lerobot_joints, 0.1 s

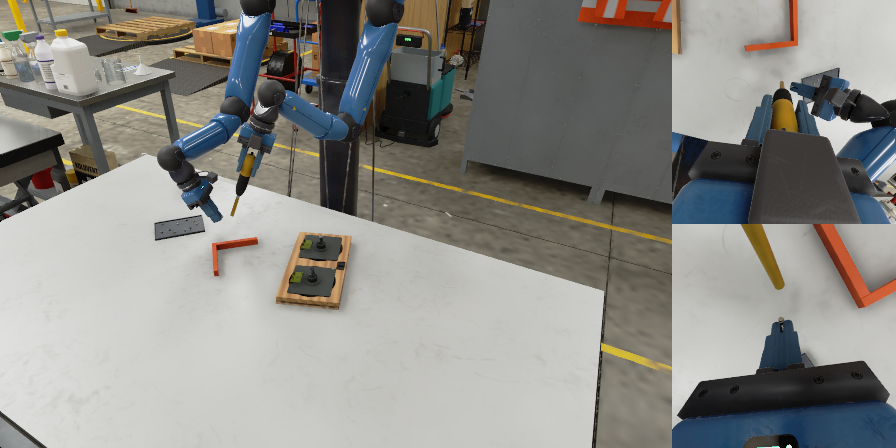R joints 3 26 65 24 -102 76, 547 -150 45, -18 40 -90, 96 26 -8, 2. L joints -27 18 109 7 -104 52, 521 -37 217, 29 -28 -92, 32 -87 37, 31. Torso joints 687. Base. Camera 1494 615 791, -78 -30 -55, -37 93 1
{"right_j1.pos": 2.7, "right_j2.pos": 25.8, "right_j3.pos": 64.7, "right_j4.pos": 23.7, "right_j5.pos": -102.1, "right_j6.pos": 75.7, "right_grip.pos": 2, "left_j1.pos": -27.1, "left_j2.pos": 18.1, "left_j3.pos": 109.4, "left_j4.pos": 6.9, "left_j5.pos": -104.5, "left_j6.pos": 52.3, "left_grip.pos": 33, "t1.pos": 687.0, "forward.pos": 0.0, "left.pos": 0.0, "turn_left.pos": 0.0}

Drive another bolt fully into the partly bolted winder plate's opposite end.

{"right_j1.pos": 3.1, "right_j2.pos": 25.0, "right_j3.pos": 63.0, "right_j4.pos": 31.2, "right_j5.pos": -100.9, "right_j6.pos": 70.4, "right_grip.pos": 0, "left_j1.pos": -27.2, "left_j2.pos": 17.9, "left_j3.pos": 108.8, "left_j4.pos": 6.9, "left_j5.pos": -103.5, "left_j6.pos": 52.3, "left_grip.pos": 0, "t1.pos": 687.1, "forward.pos": 0.1, "left.pos": -0.2, "turn_left.pos": 0.0}
